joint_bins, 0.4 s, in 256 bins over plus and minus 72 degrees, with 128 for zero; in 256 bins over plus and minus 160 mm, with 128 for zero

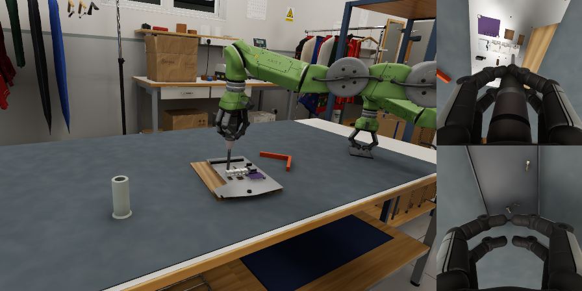R joints 0 5 39 63 54 -136 -158, 536 -186 34, -2 4 -100, -86 -50 -1, 5, tips 19 -10 130, 18 10 131, -18 11 130, -18 -11 131. L joints 32 37 41 25 50 -125 -76, 596 489 154, 9 -5 -99, -1 100 -5, 0, tips 22 3 141, 18 -9 143, -18 -9 143, -18 17 145. Torso joints 677. Base. Camera -129 990 404, 81 -50 -31, -51 -86 6

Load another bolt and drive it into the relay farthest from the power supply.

128 128 128 128 128 128 127 10 128 128 128 128 128 128 128 128 128 128 128 128 128 129 128 127 128 128 128 0 128 128 128 128 128 128 128 128 128 128 128 128 126 128 128 128
